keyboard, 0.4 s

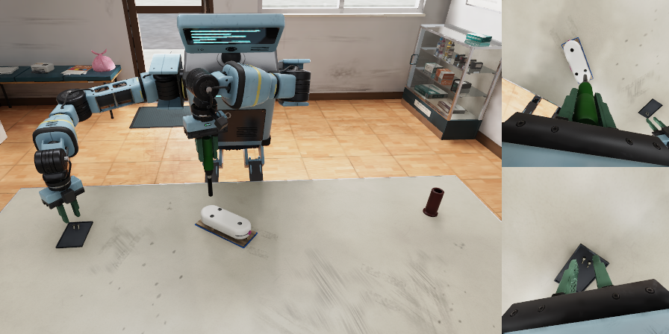R -577 739 868, 0 100 0, 60 0 80, 28. L -121 506 860, 1 100 -1, -92 0 -39, 30. Camera 785, 0 54 84, 100 0 0

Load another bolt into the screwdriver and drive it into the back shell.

R> f1 e1 x13 L> x30
